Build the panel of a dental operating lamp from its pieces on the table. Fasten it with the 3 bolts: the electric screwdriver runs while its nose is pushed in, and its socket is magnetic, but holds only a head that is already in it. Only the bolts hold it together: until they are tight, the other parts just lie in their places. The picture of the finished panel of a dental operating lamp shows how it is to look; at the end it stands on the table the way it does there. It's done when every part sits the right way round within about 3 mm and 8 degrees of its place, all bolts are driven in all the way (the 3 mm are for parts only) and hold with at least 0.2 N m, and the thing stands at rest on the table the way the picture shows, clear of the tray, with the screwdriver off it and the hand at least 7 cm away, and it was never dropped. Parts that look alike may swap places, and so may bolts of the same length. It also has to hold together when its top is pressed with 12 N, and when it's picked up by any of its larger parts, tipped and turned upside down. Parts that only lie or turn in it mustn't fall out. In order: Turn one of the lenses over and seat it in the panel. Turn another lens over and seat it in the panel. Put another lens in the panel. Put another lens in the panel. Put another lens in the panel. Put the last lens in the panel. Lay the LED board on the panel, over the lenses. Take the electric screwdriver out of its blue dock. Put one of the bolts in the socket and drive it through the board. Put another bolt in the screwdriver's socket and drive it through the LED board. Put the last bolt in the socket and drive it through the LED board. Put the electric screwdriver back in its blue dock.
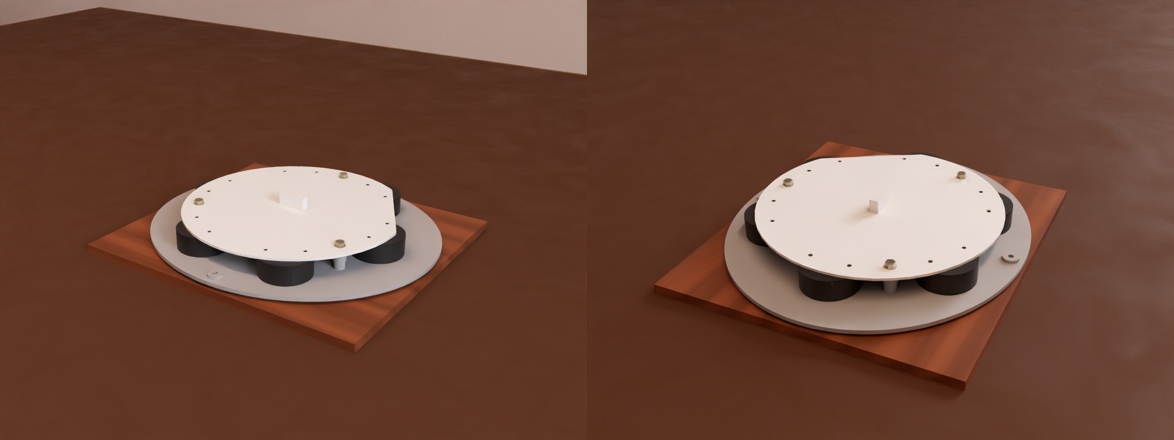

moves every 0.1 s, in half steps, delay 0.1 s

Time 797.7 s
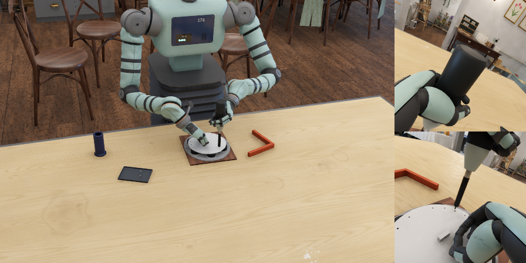C532 R512755633538588528558500419000t515534590i516542592m505536559e431729693 L518722622415532457451486586000t512463602i520452603m505459603e587718719

hold
Lm499505497
Lt498491497
hold
hold
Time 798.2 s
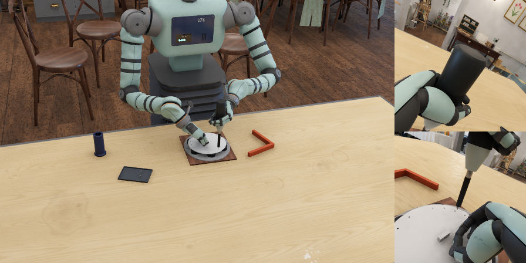C532 R512755633538588528558500419000t515534590i516542592m505536559e431729693 L518722622415532457451486586000t513463602i520452603m506459602e587718719

Lm499505498
hold
hold
hold
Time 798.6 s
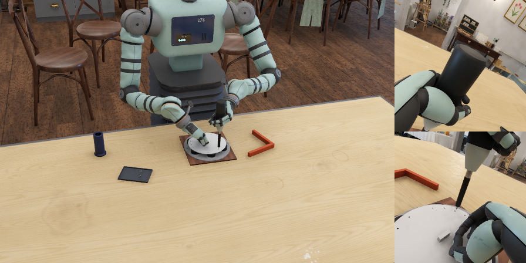C532 R512755633538588528558500419000t515534590i516542592m505536559e431729693 L518722622415532457451486586000t513463603i520452603m505459603e587718719

hold
hold
Lt499491496i499501500
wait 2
Li500502500
Lt499492497
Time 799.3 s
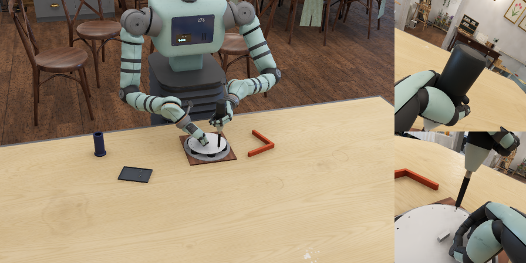C532 R512755633538588528558500419000t515534590i516542592m505536559e431729693 L518722622415532457451486586000t513463602i519451603m505459603e587718719

hold
hold
hold
hold
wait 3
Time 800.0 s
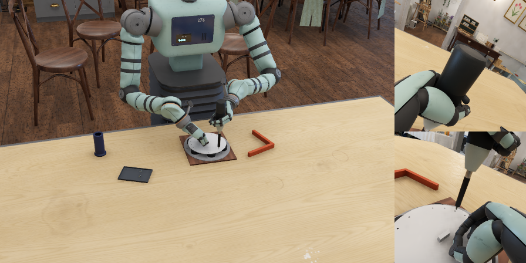C532 R512755633538588528558500419000t515534590i516542592m505536559e431729693 L518722622415532457451486586000t513463602i519451603m505459603e587718719

hold
hold
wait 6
Lm499504498
hold
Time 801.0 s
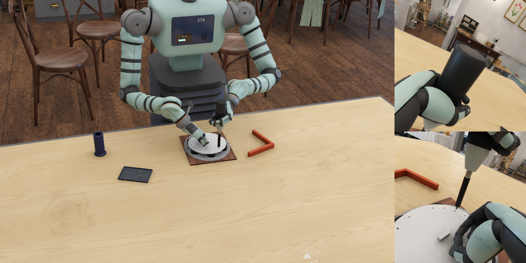C532 R512755633538588528558500419000t515534590i516542592m505536559e431729693 L518722622415532457451486586000t513463602i519451603m505459603e587718719

hold
Li500503499
hold
hold
hold
